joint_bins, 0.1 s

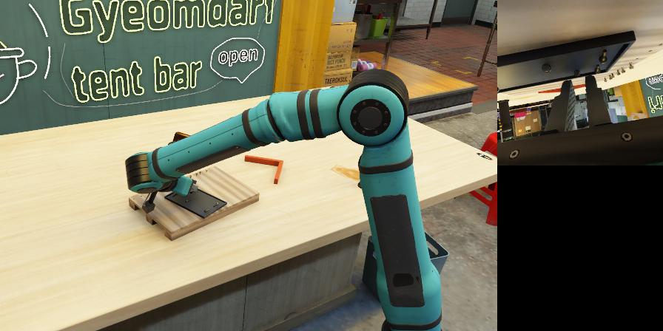R joints -34 15 108 -55 80 123, 697 213 55, 32 -76 -57, 92 39 0, 14. Base. Camera -257 784 725, 68 -56 -47, -60 -80 7

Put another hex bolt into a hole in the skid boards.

128 128 128 128 128 128 32 128 128 128
